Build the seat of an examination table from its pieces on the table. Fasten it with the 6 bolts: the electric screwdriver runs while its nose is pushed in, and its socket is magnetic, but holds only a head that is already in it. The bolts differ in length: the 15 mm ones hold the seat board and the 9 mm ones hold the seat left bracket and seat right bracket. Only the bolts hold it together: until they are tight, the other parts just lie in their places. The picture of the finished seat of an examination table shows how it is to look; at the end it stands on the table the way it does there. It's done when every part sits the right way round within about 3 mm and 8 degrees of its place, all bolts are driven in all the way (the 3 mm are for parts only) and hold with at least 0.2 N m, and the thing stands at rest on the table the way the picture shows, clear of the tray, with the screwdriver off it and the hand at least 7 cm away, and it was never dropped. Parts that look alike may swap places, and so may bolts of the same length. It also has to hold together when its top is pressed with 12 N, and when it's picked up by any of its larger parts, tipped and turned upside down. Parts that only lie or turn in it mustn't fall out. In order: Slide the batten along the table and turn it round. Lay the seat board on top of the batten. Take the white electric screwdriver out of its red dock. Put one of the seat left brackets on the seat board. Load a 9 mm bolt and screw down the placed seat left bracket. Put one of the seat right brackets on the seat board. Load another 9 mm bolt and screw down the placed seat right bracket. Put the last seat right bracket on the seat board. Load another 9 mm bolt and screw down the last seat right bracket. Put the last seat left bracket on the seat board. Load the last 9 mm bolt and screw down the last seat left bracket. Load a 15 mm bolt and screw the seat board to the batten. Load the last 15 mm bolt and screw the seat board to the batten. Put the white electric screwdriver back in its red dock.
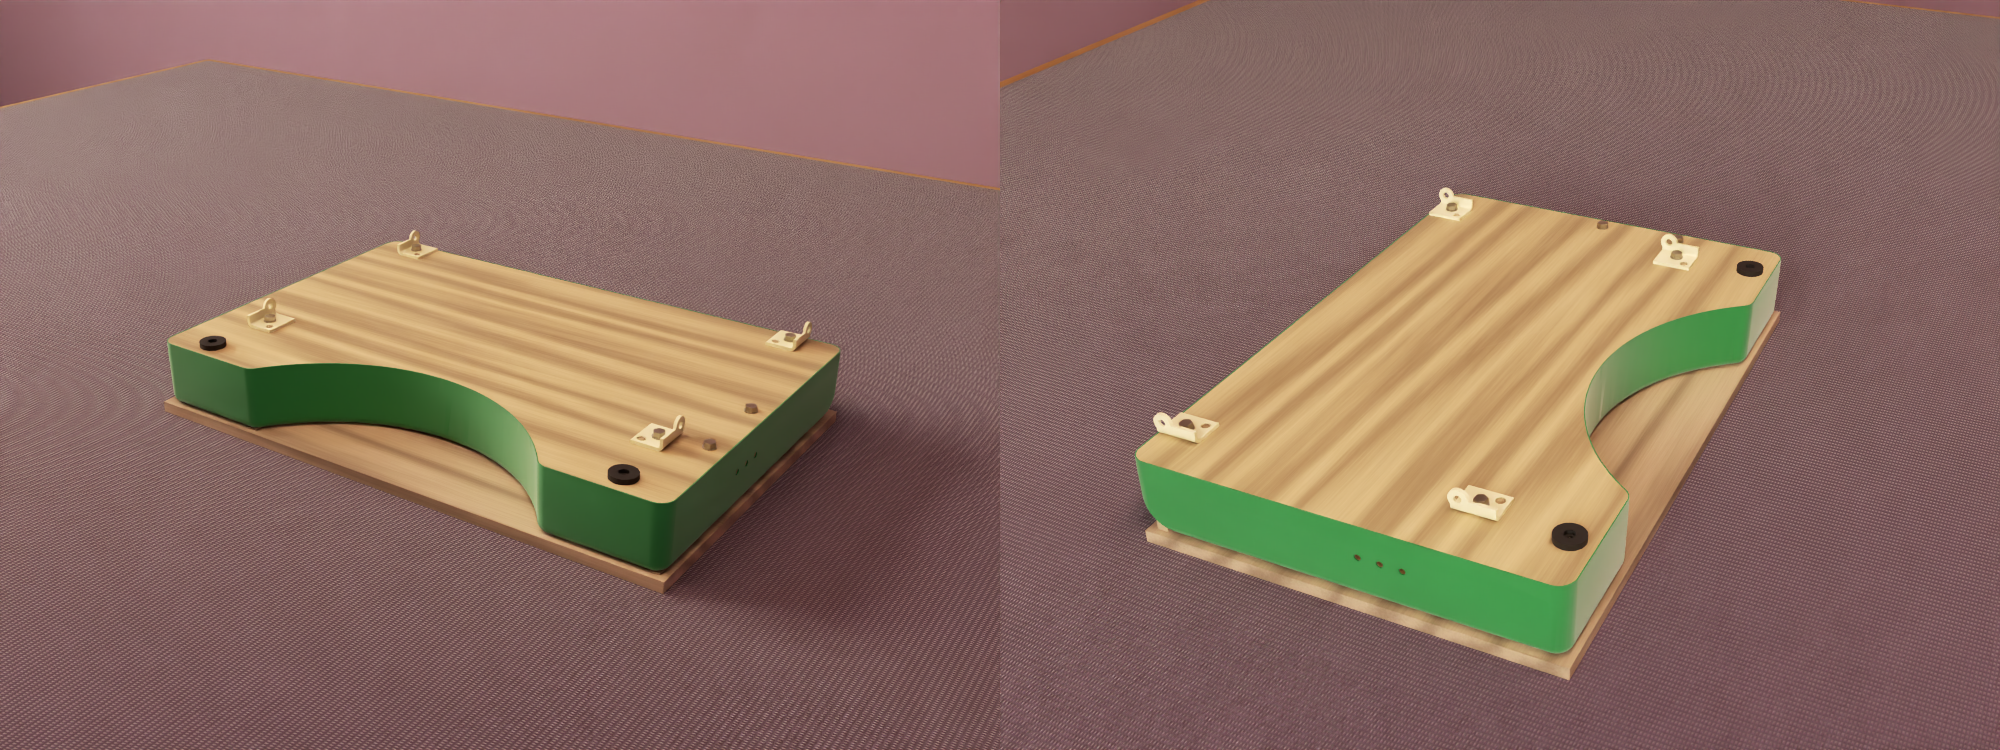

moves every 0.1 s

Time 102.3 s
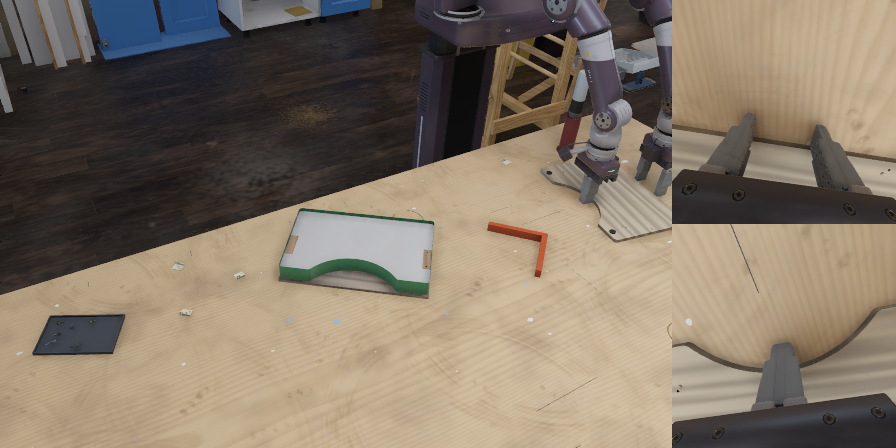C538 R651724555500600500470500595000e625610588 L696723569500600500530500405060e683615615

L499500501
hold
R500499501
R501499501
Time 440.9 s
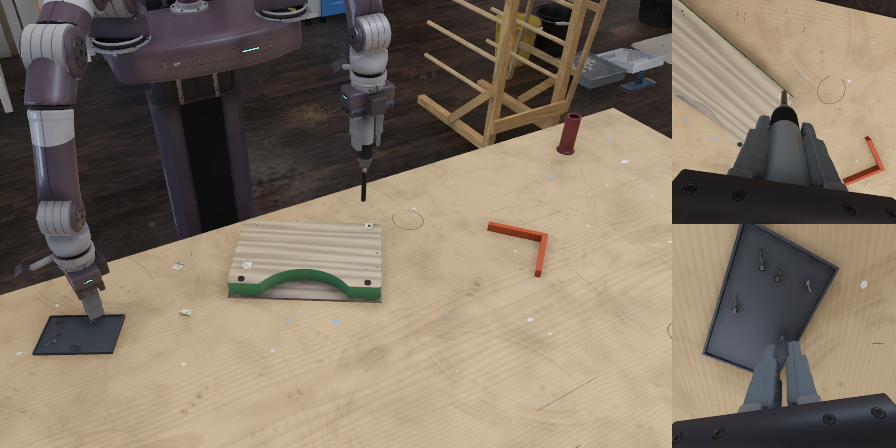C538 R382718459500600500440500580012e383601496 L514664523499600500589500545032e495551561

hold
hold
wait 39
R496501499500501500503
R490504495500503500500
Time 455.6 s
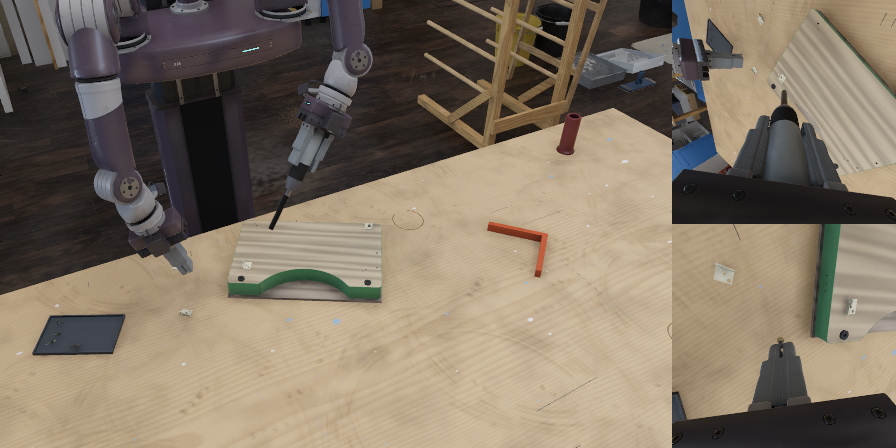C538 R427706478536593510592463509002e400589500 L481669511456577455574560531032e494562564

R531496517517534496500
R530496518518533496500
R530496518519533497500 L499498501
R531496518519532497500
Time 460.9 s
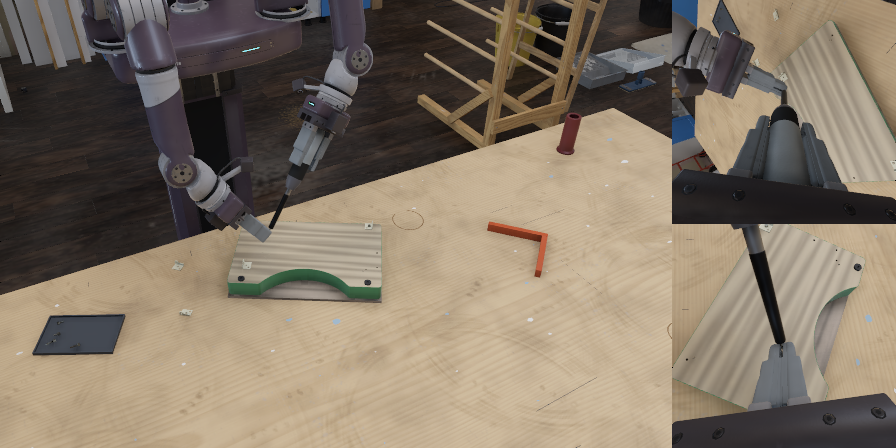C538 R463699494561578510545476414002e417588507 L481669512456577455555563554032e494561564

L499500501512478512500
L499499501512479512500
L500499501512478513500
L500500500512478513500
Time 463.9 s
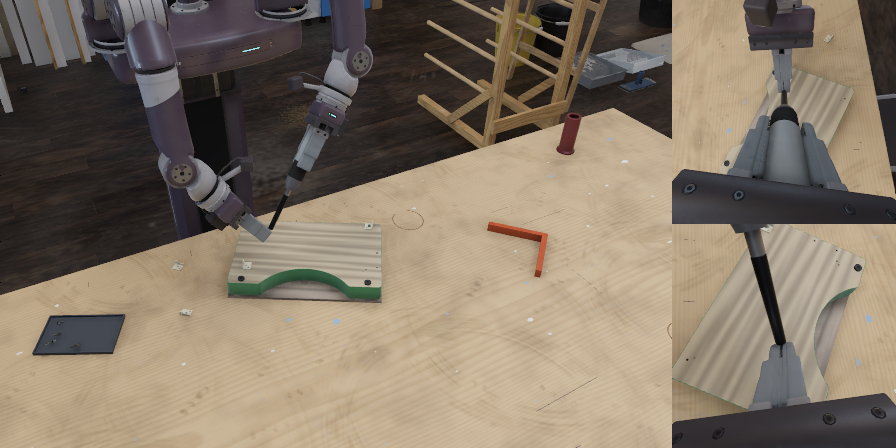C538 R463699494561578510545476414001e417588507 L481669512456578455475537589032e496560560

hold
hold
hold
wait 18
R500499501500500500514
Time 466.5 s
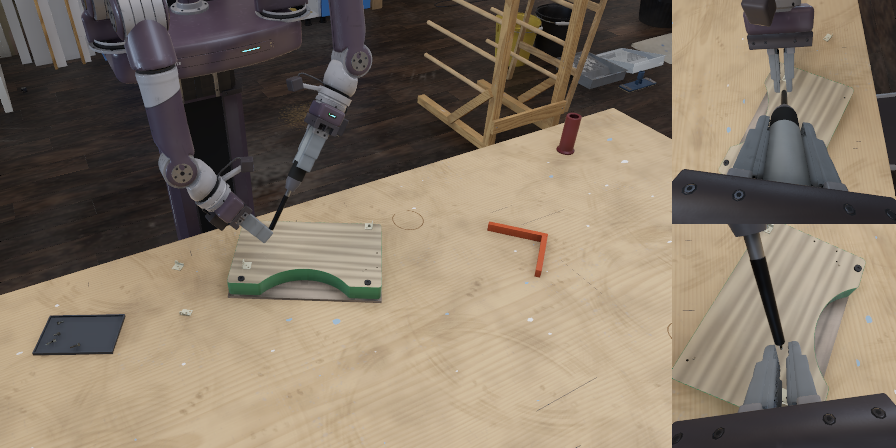C538 R463699494561578511545476414012e417588507 L481669512456578456475536590032e495560560

L504489505
L505484506499502498500
L497489499499508492500
R497499500 L487496490499515486500
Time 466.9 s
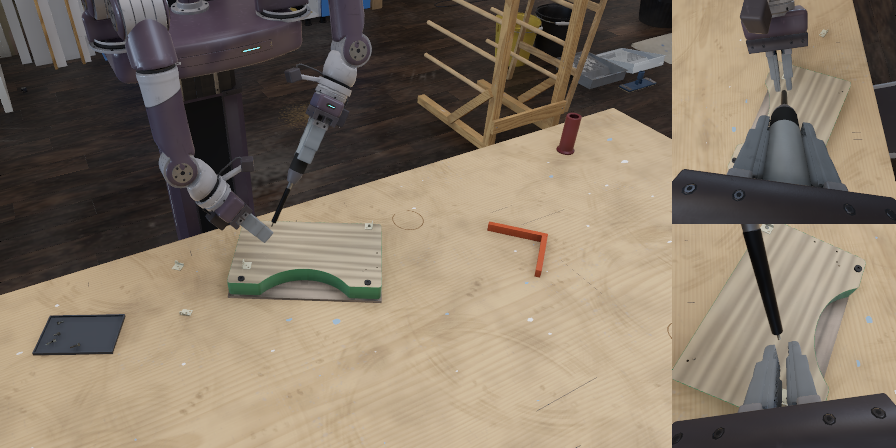C538 R463699494561578511545476414012e417588507 L481665512459582459485539591032e494555562

R487498494499500503500 L482499484500519483500
R475496488498499507500 L480500482500520482500
R462497485497499510500 L479500481500521483500
R453500484497499512500 L478501481501522484500
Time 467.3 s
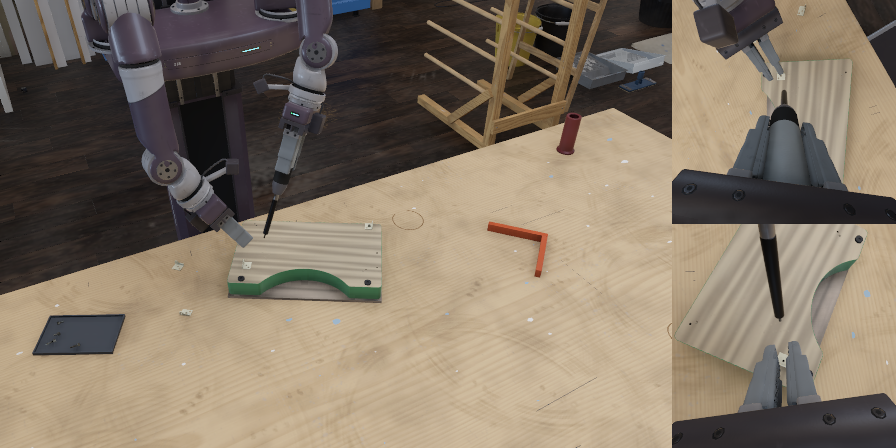C538 R451699489552585509548479415012e412584505 L473667504471591471524536590032e483554556

R449502484497498513500 L477501481502522485500
R447502484497498513500 L477502481503523485500
R447503484497498513500 L478500481504524486500
R448503483497498514500 L479498480505525486500
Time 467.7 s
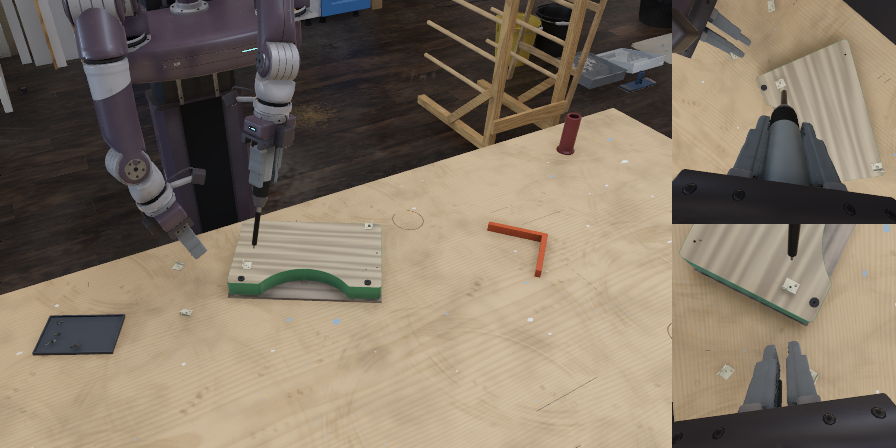C538 R428700481536593506554485417012e403581501 L463668495484598485561522576032e471556549

R449502484497498514500 L479498481506525487500
R448502486497498514500 L480499482506525488500
R448502488497499514500 L482500485506522490500
R448501487497499514500 L486502489505518493500
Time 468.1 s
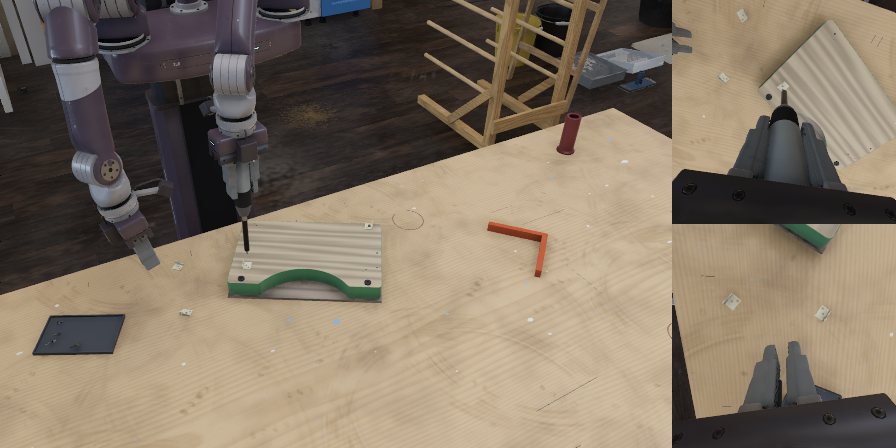C538 R406701474517598503558492419012e394579498 L454668487499600498586502551032e461565543

R450501487497498513500 L492506494502510497500
R456501488498498512500 L498509498
R468500491498499509500 L501508501
R479500495498499507500 L502504502
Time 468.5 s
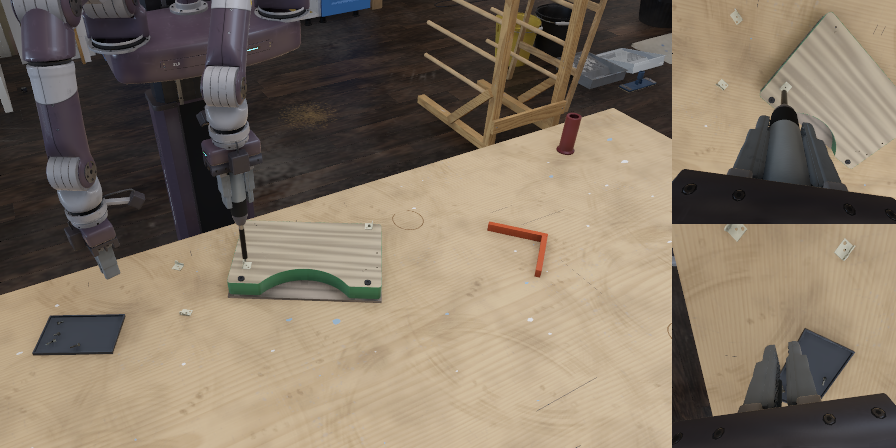C538 R389702469504600500561498421012e387579495 L453672486500600499589501546032e459570541

R487500498 L501501502500500500500
R493500500500500503500
hold
hold
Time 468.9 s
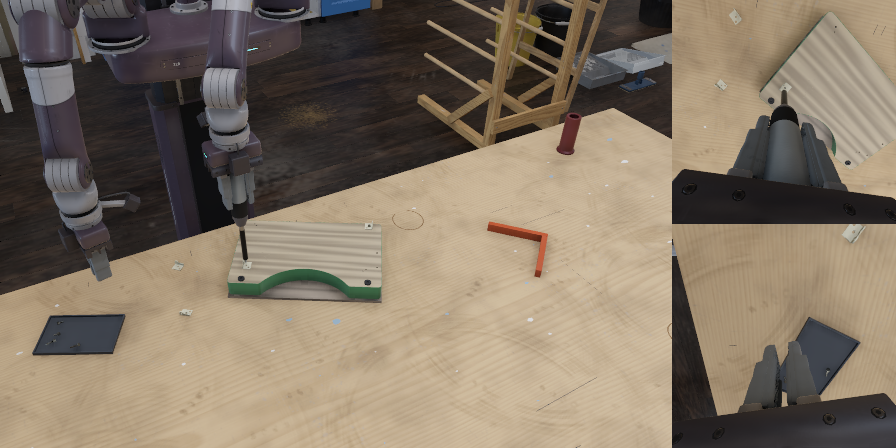C538 R386702469500600500561500421012e386580495 L453673486500600499589500546032e459571540

R500498501
hold
hold
hold
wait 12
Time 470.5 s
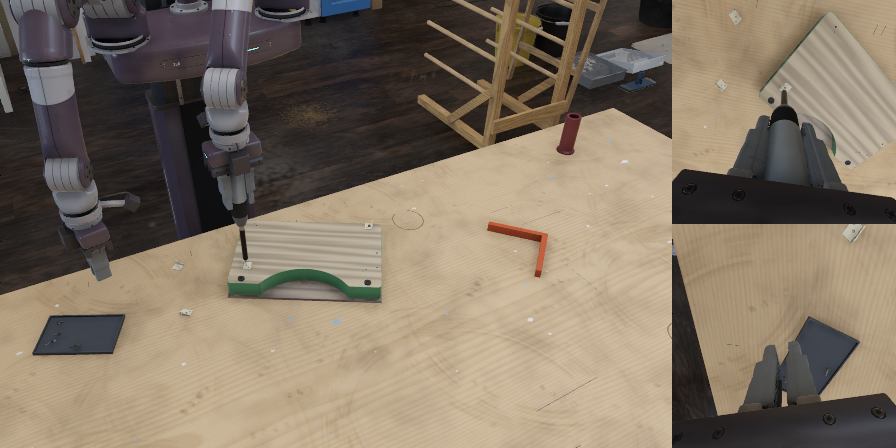C538 R386702469500600500561500421012e386580495 L453673486500600499589500546032e459571540

hold
hold
hold
hold
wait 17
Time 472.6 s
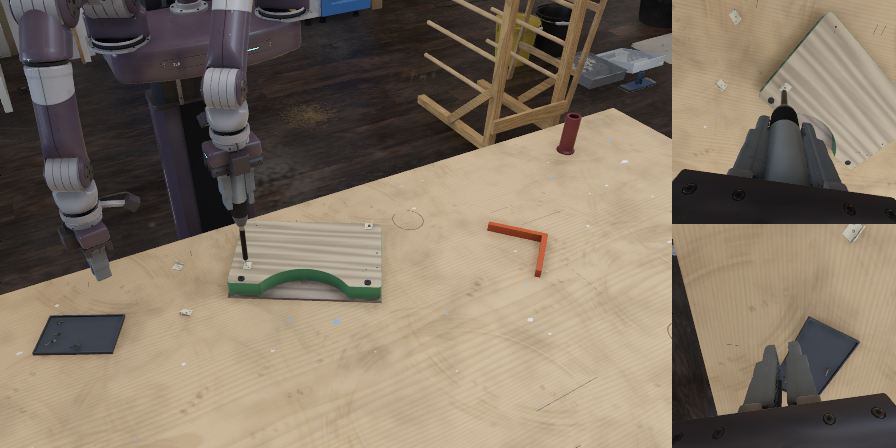C538 R386702469500600500561500421012e386580495 L453673486500600499589500546032e459571540

hold
hold
hold
hold
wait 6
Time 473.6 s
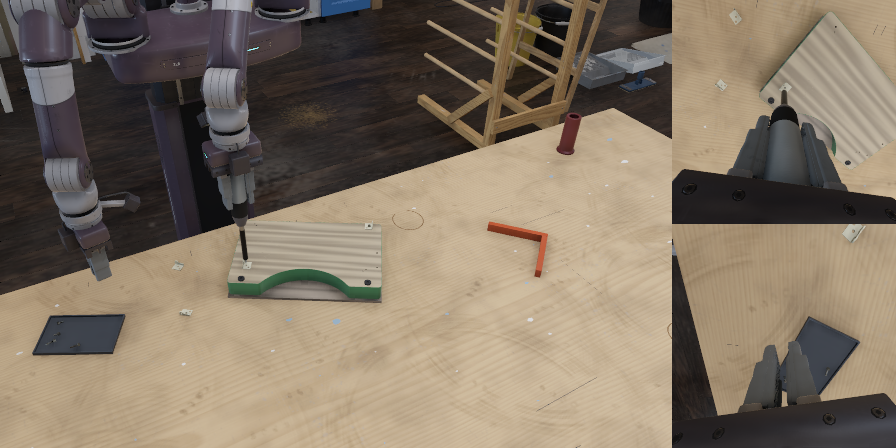C538 R386702469500600500561500421012e386580495 L453673486500600499589500546032e459571540

hold
hold
hold
L500500503
L500504505500501500500
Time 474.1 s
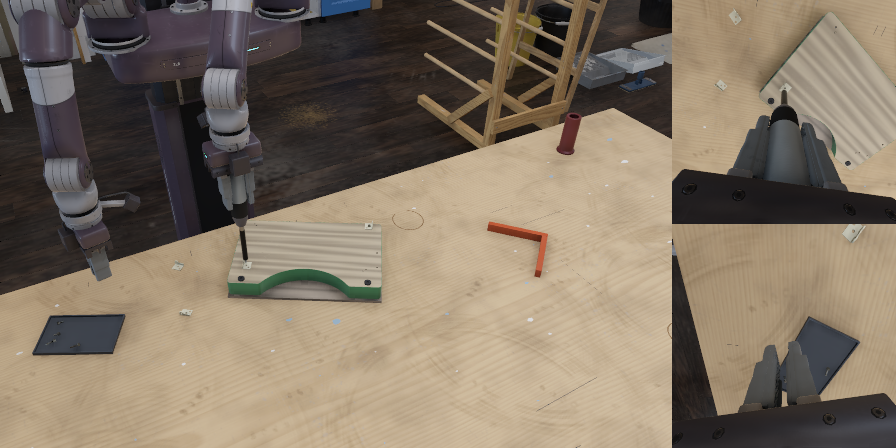C538 R386702469500600500561500421012e386580495 L453673486500600499589500546032e459571540

L500504505
L500503503
L500501502
hold
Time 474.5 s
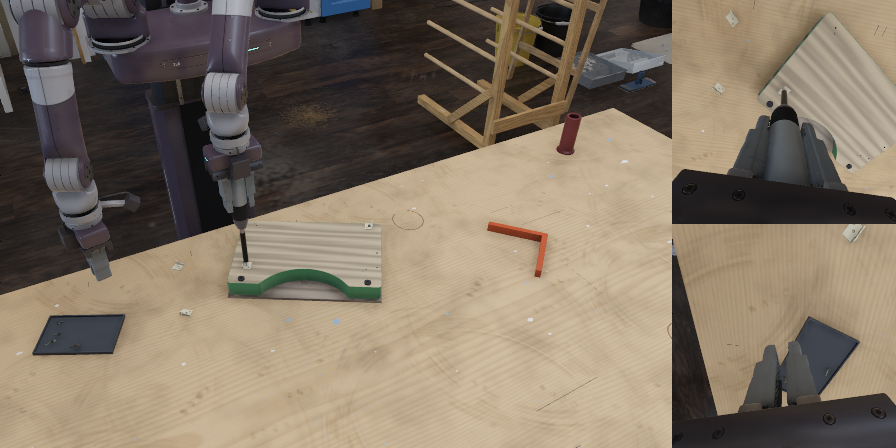C538 R386702469500600500561500421012e386580495 L453675487500600499589500545032e459572540

hold
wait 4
L500499501
L500500501
L500501501
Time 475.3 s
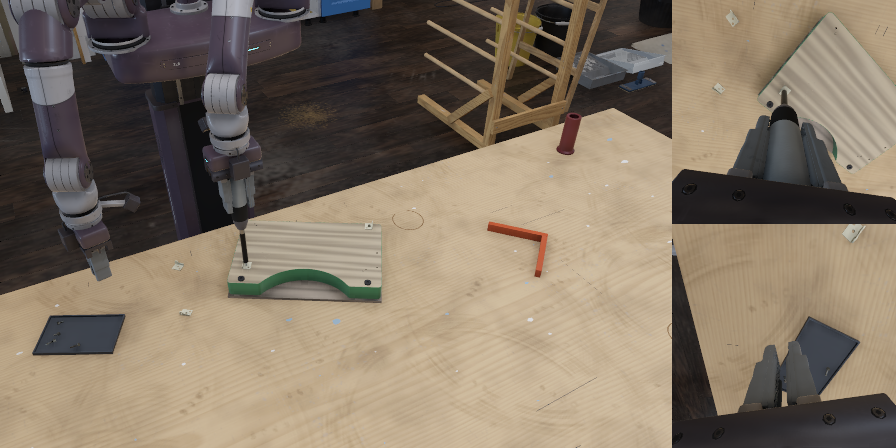C538 R386702469500600500561500421012e386580495 L453676487500600499589500545032e459572540

L501501501
L501501502
hold
L500500502
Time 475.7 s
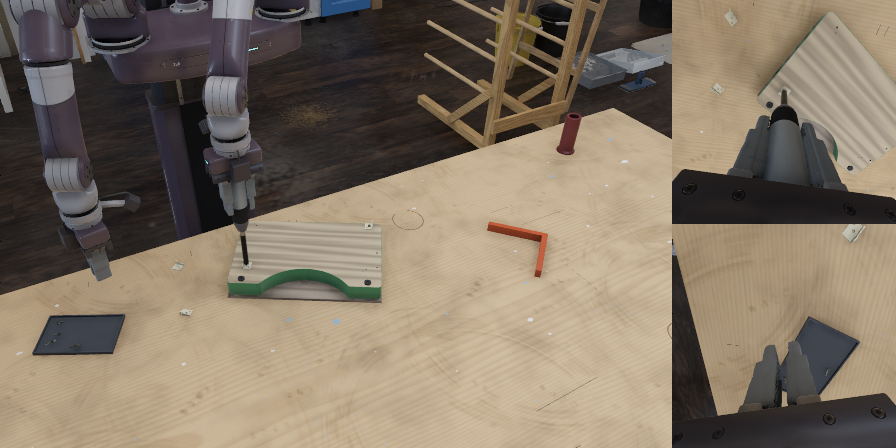C538 R386702469500600500561500421012e386580495 L453677487500600499589500546032e459573540

L500501501
L500501501
L501502502
hold
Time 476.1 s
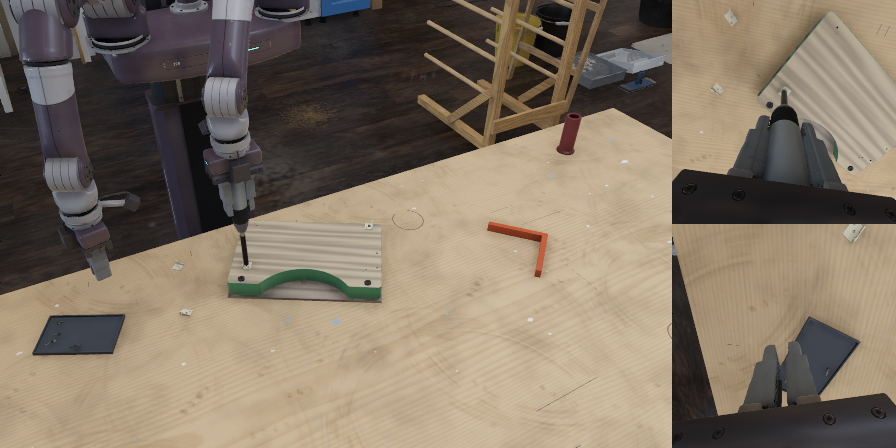C538 R386702469500600500561500421012e386580495 L453677487500600499589500545032e459574539

hold
hold
L500501502
hold
hold
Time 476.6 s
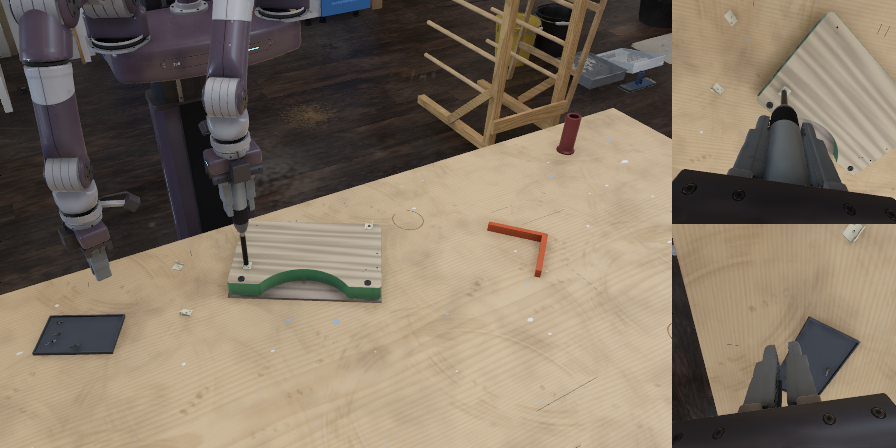C538 R386702469500600500561500421012e386580495 L453677487500600499589500546032e459574539

hold
L501500503
L501500504
hold
hold
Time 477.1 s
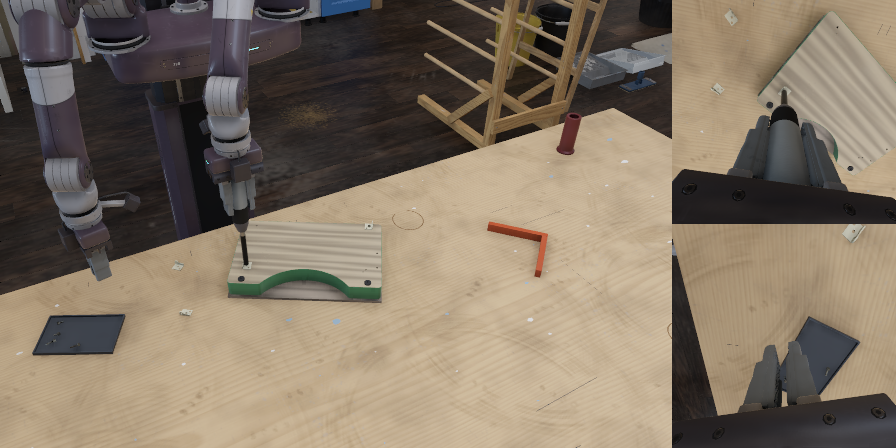C538 R386702469500600500561500421012e386580495 L453677487500600499589501545032e459573540

L499501501
L498501500
hold
L500501502
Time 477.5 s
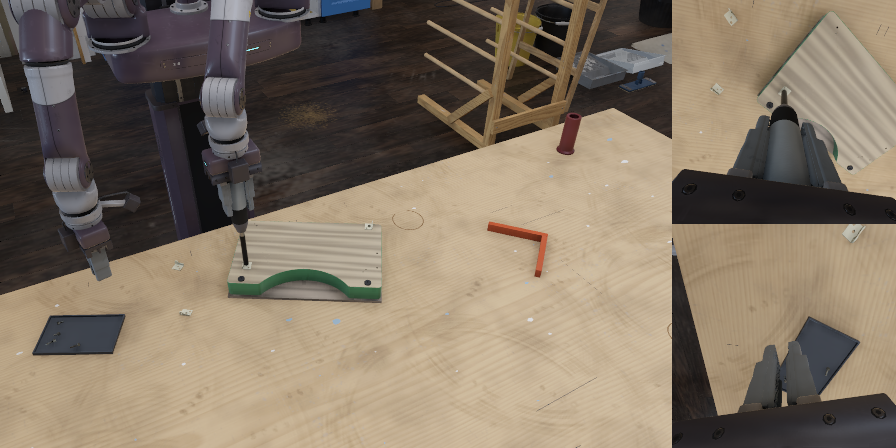C538 R386702469500600500561500421012e386580495 L452677487501600500589499546032e458574539

L501500503
L502501504
L501503503
L500505502
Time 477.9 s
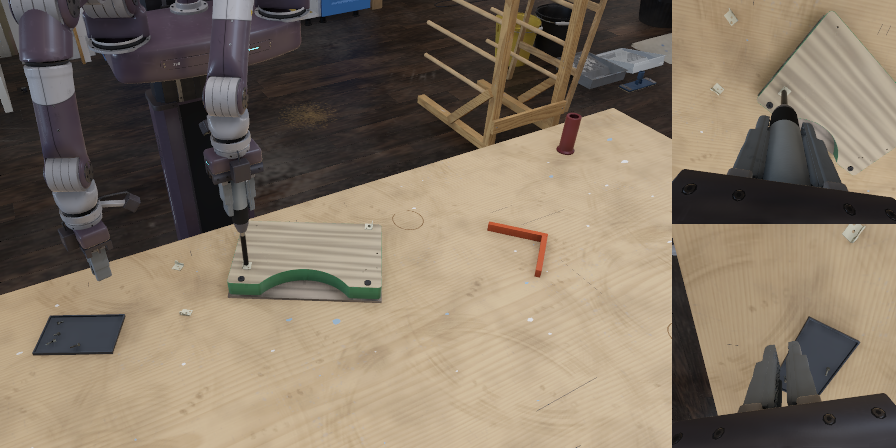C538 R386702469500600500561500421012e386580495 L453677487500600499589501546032e459573540

L500505502
L501504502
hold
hold
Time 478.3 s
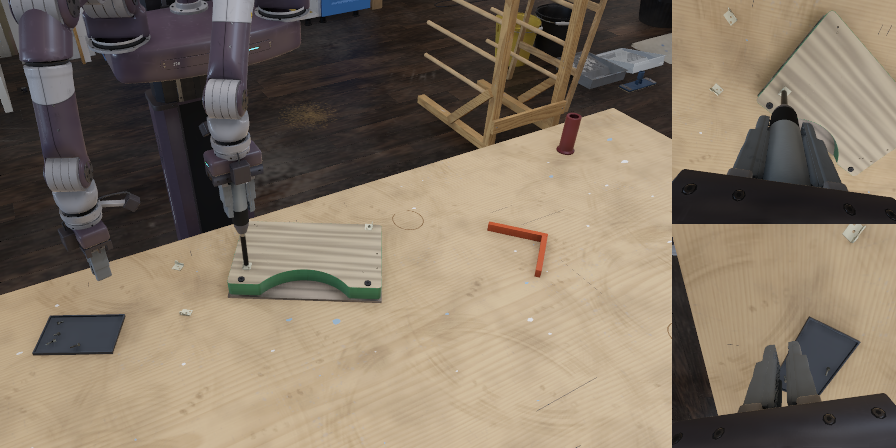C538 R386702469500600500561500421012e386580495 L453678487500600499589500545032e459574539

L500503502
hold
hold
L500503502500500500500
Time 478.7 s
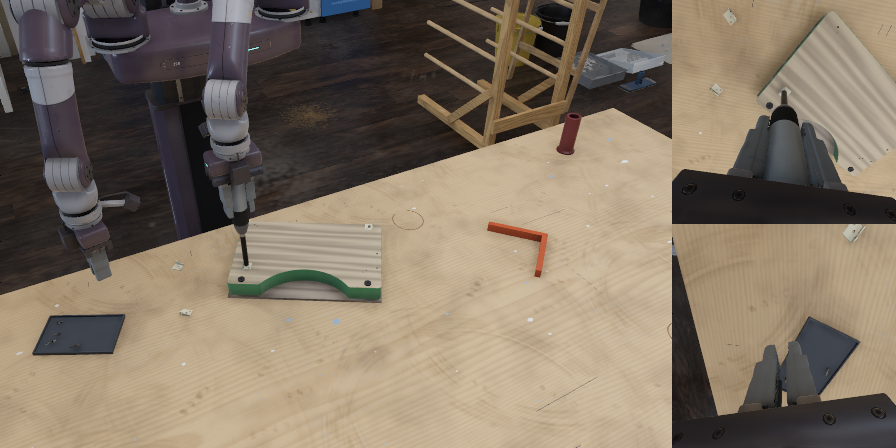C538 R386702469500600500561500421012e386580495 L453678487500600499589500546032e459574539

hold
hold
hold
hold
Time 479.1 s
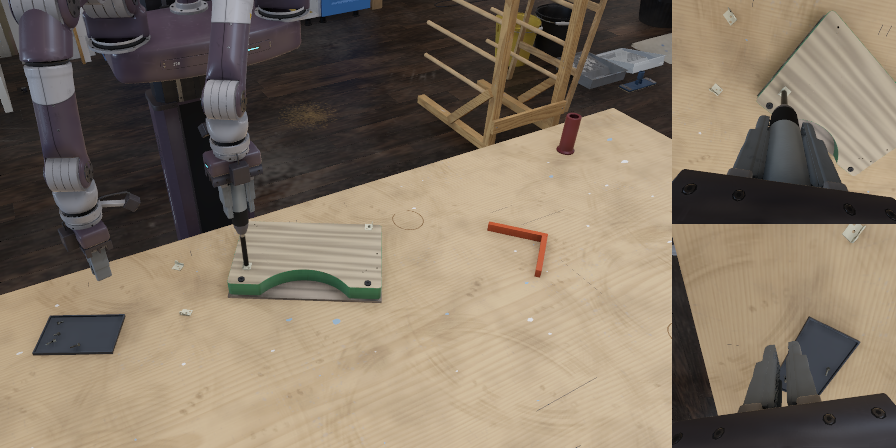C538 R386702469500600500561500421012e386580495 L452678487501600499589500546032e458575539

hold
hold
hold
L501503502
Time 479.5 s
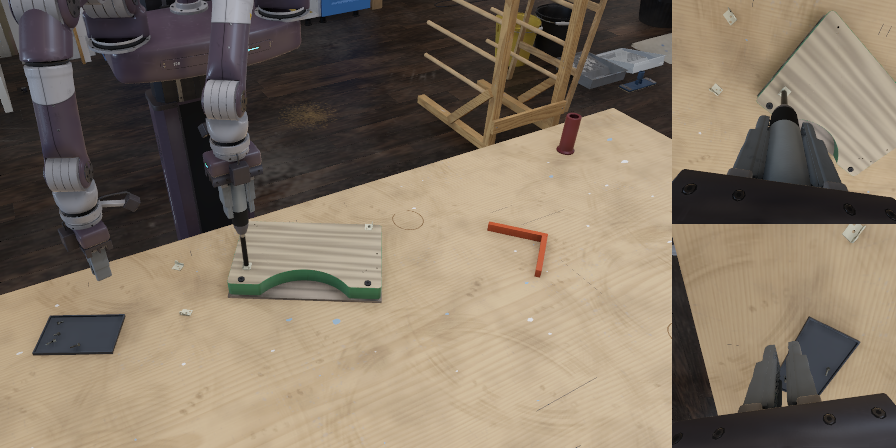C538 R386702469500600500561500421012e386580495 L452678487501600499589500546032e458575539

hold
L501503502
hold
hold
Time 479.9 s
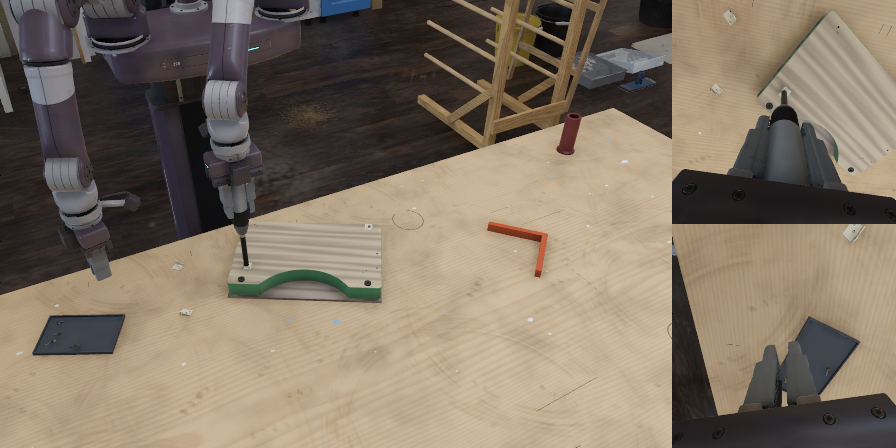C538 R386702469500600500561500421012e386580495 L453679487500600499589500546032e459575539

L501503502
hold
L501503502
hold
